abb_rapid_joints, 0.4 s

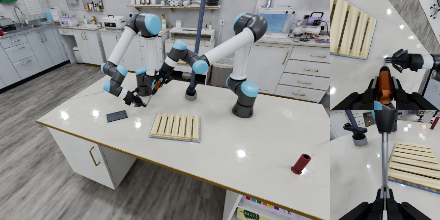R joints -19 2 131 89 60 28, 364 -256 103, -39 68 -63, 87 50 0, 2. L joints 53 6 109 145 87 -96, 305 -152 263, 26 -44 -86, 43 -75 51, 29. Camera 1223 292 805, -73 -32 -60, -39 92 -3
T_ROB_R: MoveAbsJ [-19.5,1.7,131.0,89.3,59.6,28.5], vmax, fine, tool0;
T_ROB_R: g_MoveTo 2.0;
T_ROB_L: MoveAbsJ [53.1,5.7,109.3,145.3,86.9,-96.1], vmax, fine, tool0;
T_ROB_L: g_MoveTo 28.8;

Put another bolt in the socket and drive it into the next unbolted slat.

T_ROB_R: MoveAbsJ [-19.7,2.1,131.1,89.4,59.4,27.9], vmax, fine, tool0;
T_ROB_R: g_MoveTo 17.0;
T_ROB_L: MoveAbsJ [53.2,5.9,109.5,146.0,87.0,-96.1], vmax, fine, tool0;
T_ROB_L: g_MoveTo 10.0;
